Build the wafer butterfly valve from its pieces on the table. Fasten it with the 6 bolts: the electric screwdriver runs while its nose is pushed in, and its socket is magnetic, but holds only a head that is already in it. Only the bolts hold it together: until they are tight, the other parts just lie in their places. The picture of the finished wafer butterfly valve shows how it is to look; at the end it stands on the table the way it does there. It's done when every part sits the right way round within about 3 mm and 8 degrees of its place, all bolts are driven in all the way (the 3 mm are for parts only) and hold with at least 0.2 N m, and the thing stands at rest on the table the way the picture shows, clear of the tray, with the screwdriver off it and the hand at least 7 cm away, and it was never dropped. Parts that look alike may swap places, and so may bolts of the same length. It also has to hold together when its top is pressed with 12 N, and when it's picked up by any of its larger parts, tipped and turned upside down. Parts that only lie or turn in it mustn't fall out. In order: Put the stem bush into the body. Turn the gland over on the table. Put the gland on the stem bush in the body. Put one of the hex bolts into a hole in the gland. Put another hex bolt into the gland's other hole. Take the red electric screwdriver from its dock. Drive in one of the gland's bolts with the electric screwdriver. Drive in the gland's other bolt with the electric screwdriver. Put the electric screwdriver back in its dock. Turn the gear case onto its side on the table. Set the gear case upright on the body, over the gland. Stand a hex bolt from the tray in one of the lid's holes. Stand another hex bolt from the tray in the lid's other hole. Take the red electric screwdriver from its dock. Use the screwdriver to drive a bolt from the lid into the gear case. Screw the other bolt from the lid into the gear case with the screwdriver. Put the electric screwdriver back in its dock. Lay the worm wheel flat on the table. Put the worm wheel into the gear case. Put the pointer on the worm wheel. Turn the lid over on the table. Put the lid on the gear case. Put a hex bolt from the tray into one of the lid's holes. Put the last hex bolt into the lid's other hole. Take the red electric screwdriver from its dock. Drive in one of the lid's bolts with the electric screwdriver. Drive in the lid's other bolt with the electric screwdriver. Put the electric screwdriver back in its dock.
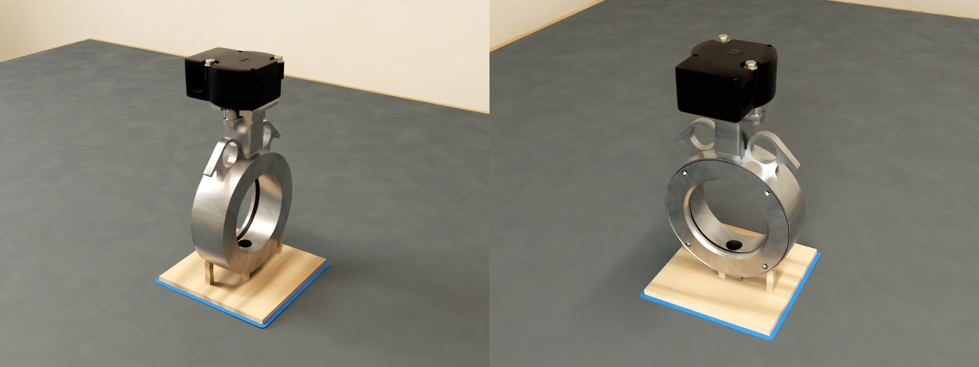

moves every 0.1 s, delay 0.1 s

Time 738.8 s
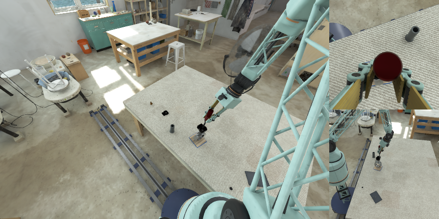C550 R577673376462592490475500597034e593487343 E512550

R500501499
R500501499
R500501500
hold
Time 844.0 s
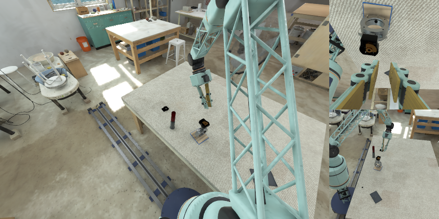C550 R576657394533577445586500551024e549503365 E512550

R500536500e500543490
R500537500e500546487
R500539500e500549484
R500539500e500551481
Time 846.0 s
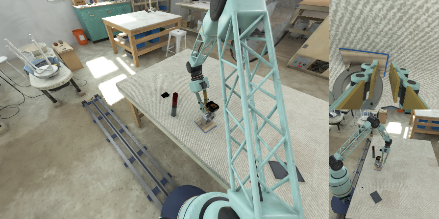C550 R576670394533577445586500551024e549511370 E512550

Re500521476
R500500500e500518481
Re500517484
Re500516486
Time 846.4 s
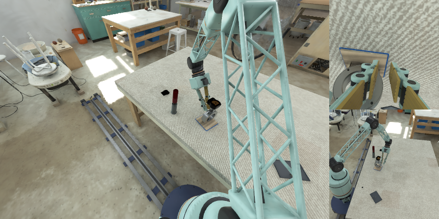C550 R576662394533577445586499551024e549505366 E512550

Re500512487
hold
B502504496
B506510491
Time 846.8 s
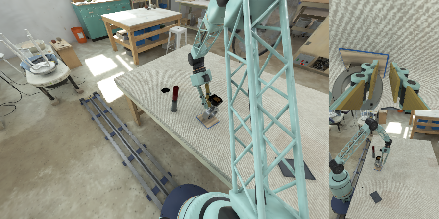C550 R576656394533577445586500551024e549502364 E512550

B511516484
B515522478
B517528472
B520534467
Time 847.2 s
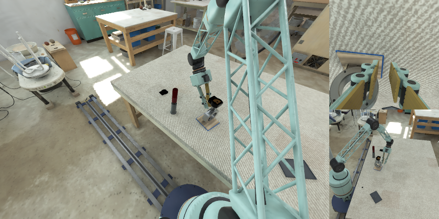C550 R576656394533577445586500551024e549502364 E512550

B523540462
B525546458
B525551454
B525556451
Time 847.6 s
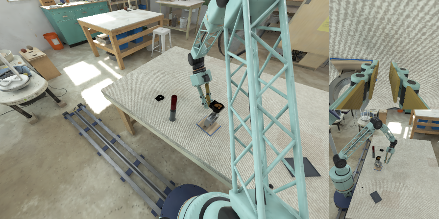C550 R576656394532577445586500550024e550502364 E512550

B525559448
B523562447
B520565446
B518566445
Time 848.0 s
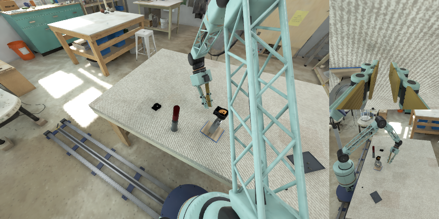C550 R576656394532577445586500550024e549502366 E512550

B516566445
B513565447
B509563449
B506560451
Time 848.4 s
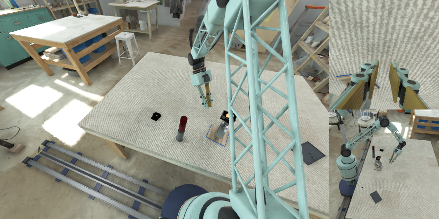C550 R576656394532577445586500550024e550502364 E512550

B504555454
B501550458
B499545463
B499539468
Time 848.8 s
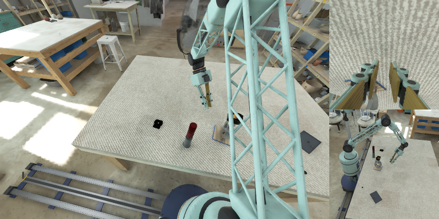C550 R576656394532577444586500550024e550502364 E512550

B498532473
B498524479
B498517485
B498510491
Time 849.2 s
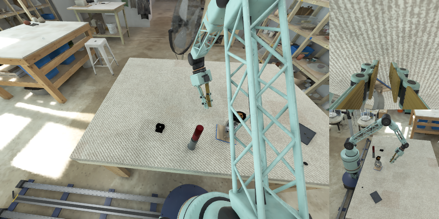C550 R576656394532577445586500550024e550502364 E512550

hold
hold
hold
hold
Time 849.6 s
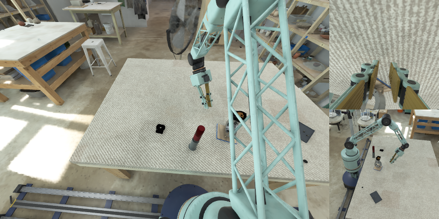C550 R576656394533577445586500551024e549502364 E512550

hold
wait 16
R501499500
R503495499
R508490496
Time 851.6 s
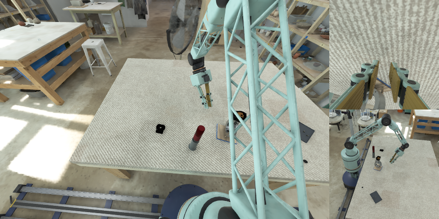C550 R576656394533577445586500551024e549502364 E512550

R518490490
R528492485500500499503
R537494481499501498500
R542495480498501497507
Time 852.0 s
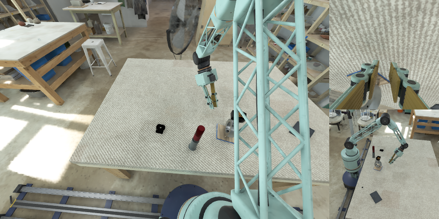C550 R586652389533576445586499550024e554498361 E512550

R546495481497501497500
R545495481496501496504
R546496482496501495500
R545497482497501495505
